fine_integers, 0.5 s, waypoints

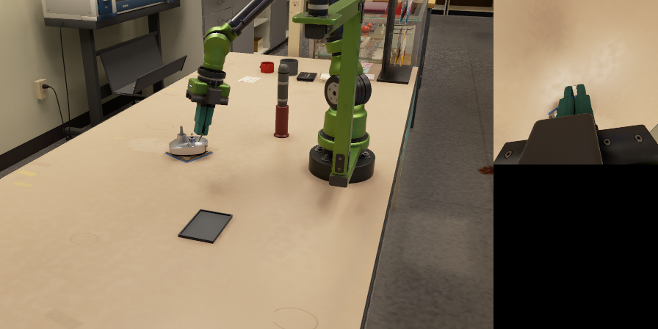R 336 141 120, 16 16 -97, 69 69 22, 6. Camera -180 1260 576, 30 -86 -41, -94 -33 0
33583,14137,12031,11627,28058,3145,615

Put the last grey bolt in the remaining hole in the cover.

37697,2912,9746,19245,26026,1984,398
